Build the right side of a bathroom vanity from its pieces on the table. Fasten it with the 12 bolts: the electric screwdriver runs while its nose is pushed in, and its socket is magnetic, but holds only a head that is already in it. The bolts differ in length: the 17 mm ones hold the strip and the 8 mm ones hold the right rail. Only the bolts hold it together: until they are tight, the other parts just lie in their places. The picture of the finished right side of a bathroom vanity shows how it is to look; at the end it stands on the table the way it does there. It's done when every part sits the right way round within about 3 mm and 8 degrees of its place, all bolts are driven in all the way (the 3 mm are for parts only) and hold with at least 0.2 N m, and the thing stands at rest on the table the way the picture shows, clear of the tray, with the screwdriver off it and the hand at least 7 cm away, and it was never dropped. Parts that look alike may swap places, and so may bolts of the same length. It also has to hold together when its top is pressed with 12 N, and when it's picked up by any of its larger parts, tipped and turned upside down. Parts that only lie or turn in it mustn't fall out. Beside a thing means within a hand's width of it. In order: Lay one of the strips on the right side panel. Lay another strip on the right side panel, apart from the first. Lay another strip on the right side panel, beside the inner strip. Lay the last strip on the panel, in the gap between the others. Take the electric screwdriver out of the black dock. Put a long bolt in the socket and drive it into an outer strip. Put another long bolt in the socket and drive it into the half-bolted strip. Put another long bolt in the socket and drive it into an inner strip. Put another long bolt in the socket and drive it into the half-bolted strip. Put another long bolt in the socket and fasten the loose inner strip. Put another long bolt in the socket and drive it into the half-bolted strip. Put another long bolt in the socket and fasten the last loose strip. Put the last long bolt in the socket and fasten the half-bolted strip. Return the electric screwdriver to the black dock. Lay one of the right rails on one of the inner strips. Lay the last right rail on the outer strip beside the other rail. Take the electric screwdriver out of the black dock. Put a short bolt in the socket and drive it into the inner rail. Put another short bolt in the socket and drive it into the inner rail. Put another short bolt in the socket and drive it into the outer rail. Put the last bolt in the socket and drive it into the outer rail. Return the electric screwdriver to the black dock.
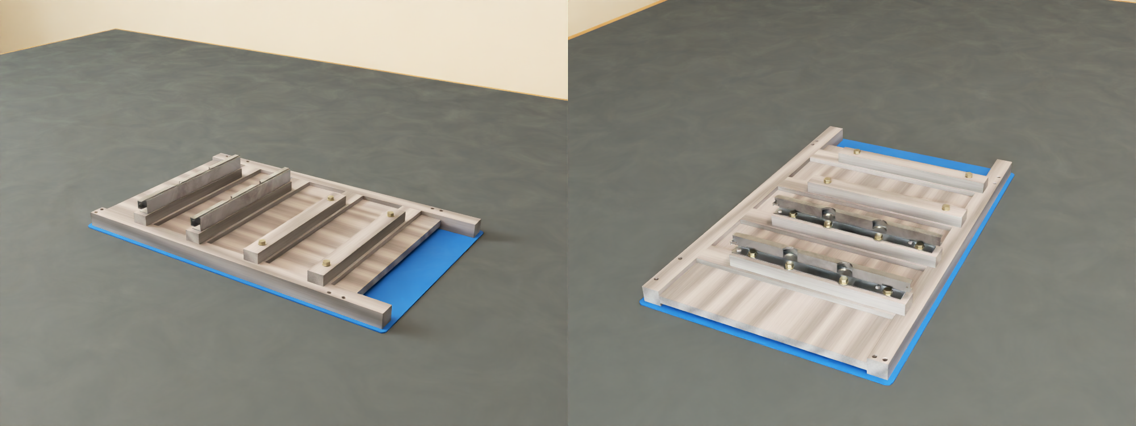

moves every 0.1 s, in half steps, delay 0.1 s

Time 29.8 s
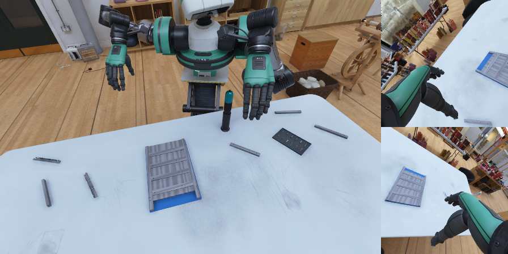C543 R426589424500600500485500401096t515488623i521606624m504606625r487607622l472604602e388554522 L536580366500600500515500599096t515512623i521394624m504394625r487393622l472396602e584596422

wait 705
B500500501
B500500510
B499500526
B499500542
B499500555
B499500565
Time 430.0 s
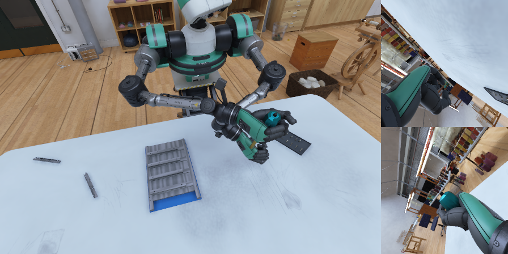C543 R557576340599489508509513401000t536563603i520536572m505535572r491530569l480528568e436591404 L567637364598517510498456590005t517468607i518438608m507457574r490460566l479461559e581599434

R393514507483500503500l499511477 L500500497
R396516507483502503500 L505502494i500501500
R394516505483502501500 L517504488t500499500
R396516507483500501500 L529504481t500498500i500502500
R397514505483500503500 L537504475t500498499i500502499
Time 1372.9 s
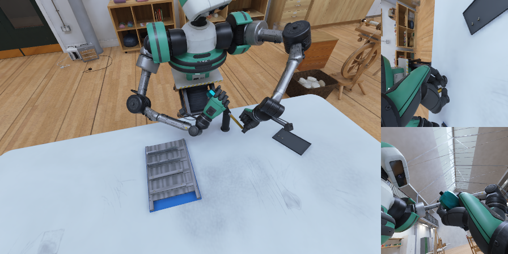C543 R528609428554481582532414459000t536564603i520536571m505535571r491529569l479528567e425632437 L549645398449586497466476409000t517462607i519444608m507455563r490457556l478458551e599563444

Lt501502500m500502507r500501503l500501503
Lm500502508r500502507l501502505
Lt501504500i500497500m500502504r500501504l500500503
Lm500501503r500500504l500500503
Lm500500502r500500502l500500502
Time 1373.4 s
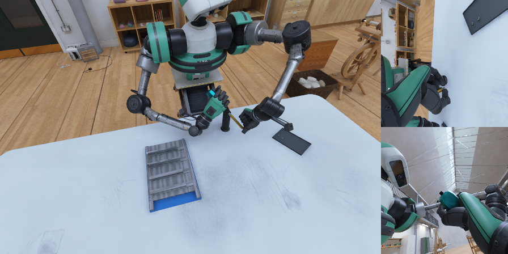C543 R528609428554481582532414459000t536564603i520536571m505535571r491529569l479528567e425633437 L549645398449586497466476409002t518466606i518440608m507458571r490459562l478460556e599563444

Rr499512479 Lm500499503
L501498501r500501503l501501502
L507494501
R496494502 L513490498
R487486505499500501500 L521486495
R476480505500502503500 L527484495
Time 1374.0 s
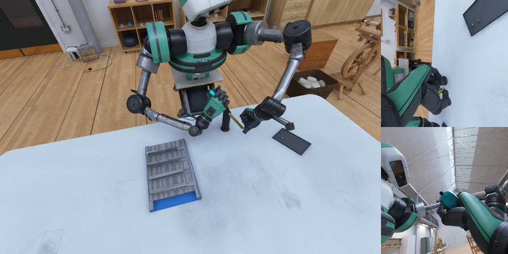C543 R528609428554481582532414459000t536564603i520536571m505535571r491530569l480528567e425632437 L550644398449586497466476409005t518468606i518438608m507457574r490460566l479461559e599563444

R467484494506506505500 L530484495
R457490476510510510500 L531486496501496499500t500499500i500501500e507490507
R445494454515516514500e436474517 L534492499503492497500
R436496440519520518500 L538502503505486494500
R430490435522522518500 L544506505510478490500t500497498i500503498m500500499r500500499e517510514
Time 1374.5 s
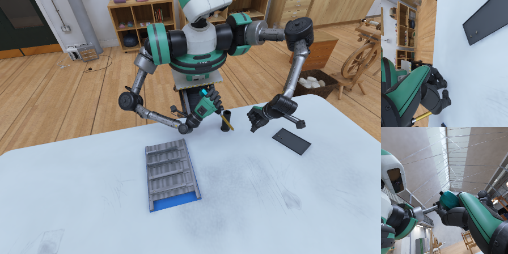C543 R519607423561479576534420450000t536564603i520536571m505535571r491529568l480528567e413629440 L558641396449586497468478408004t518467606i518439608m507457574r490460566l479461559e601561446

R430498437523522519500 L550520514512472487500t500494497i501506497m500500497r500500497l500500498e523530513
R434494436521520519500 L556520511511470485500t501491496i502509496l501500497
R435490434521522519500 L558518511511468485500t501492497m500500497r500500497
R434498436523522519500 L557524512514468485500t501492497i501507497m500500497r500500497l501499497
R432494435523522519500 L555516508514468485500t500496499i500503499m500500497r500500497
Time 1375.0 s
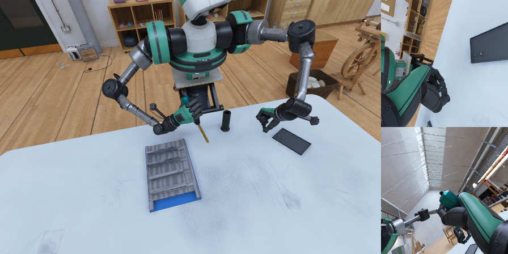C543 R501605406578477558534438429000t536564603i520536571m505535571r491529568l480528567e396615447 L572645398460592494489489401000t518459603i520447605m507457571r490460563l479461557e606565449

R432492435522522518500 L555516508514470485500t499505503i499496503m500500499r500500499l500500499e516522509
R434490436521522519500 L557518509512470484500t499505503m500500502r499499504l500501505
R435492437522522520500 L556520511512470484500l500501505
R434486436522522520500 L555512508511468485500
R434492436523524519500 L557516512514468485500m499500504r500500502l500500501
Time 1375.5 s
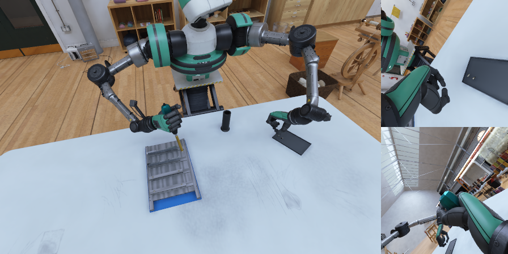C543 R486604390590481539528458414000t536564603i520536571m505535571r491529568l480528567e384597451 L586650400473596496514499401000t517462606i519443608m507457570r490460563l479461557e610569452

R437494439521522519500 L556518511514470485500
R447510445518518516500r498512479 L550526508511474485500m500500502
R462524456513514512500 L538534506508478488500m500499501e501534501
R481538477 L520540505
R493534493 L507534504
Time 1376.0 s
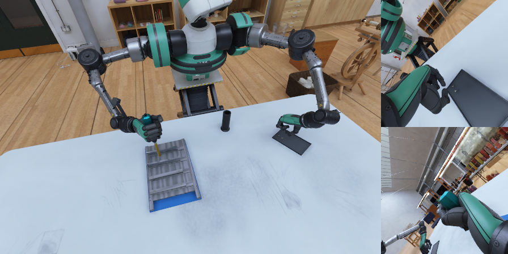C543 R471604374598490519516479404000t536564603i520536571m505535571r491529568l479528567e381582452 L600655403486599501540506408000t517464607i519443608m506457574r490460566l479461560e610575452

R500522500 L501520501
Ri502507481
R501498501500500503500 L500500500
hold
hold
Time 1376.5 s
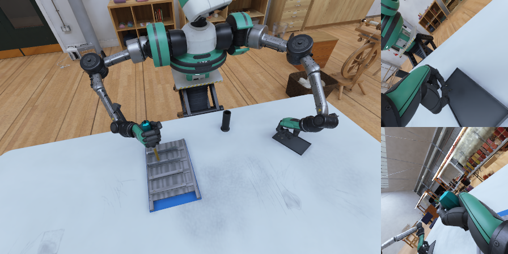C543 R469610371598491517515481403000t536564603i520536571m505535571r491529568l480528567e381587452 L602661403487599501543507410000t517464607i519443608m506456574r490460566l479461560e610578451

hold
hold
Ri501507481
hold
hold
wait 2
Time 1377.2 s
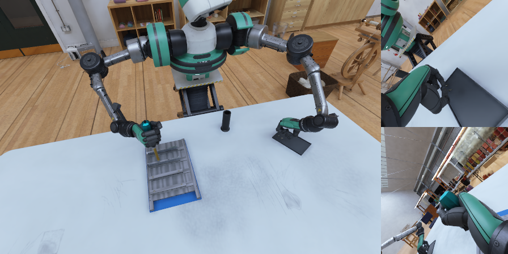C543 R469610371598491517515481403000t536564603i520536571m505535571r491529568l479528567e381587452 L602661403488599501543506410000t517464607i519443608m506456574r490460566l479461560e610578451

hold
Rl498511481
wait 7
Rl499511480
hold
Ri500507482
Rr499512479
hold
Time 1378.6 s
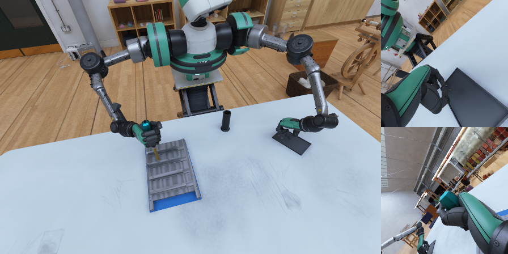C543 R469610371598491517515481403000t536564603i519536571m505535571r491529568l479528567e381587452 L602661403488599501543506410000t517464607i519443608m506456574r490460566l479461560e610578451

Rm500509482
hold
R499500501
R499502501i501507482
R499506501
R499506501
R500504500
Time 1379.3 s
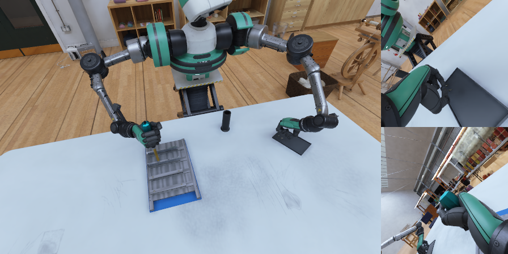C543 R469611371598491517515481403000t536564603i520536571m506535571r491529568l480528567e381587452 L602661403488599501543506410000t517464607i519443608m506456574r490460566l479461560e610578451

hold
R501500499
hold
R501500499
hold
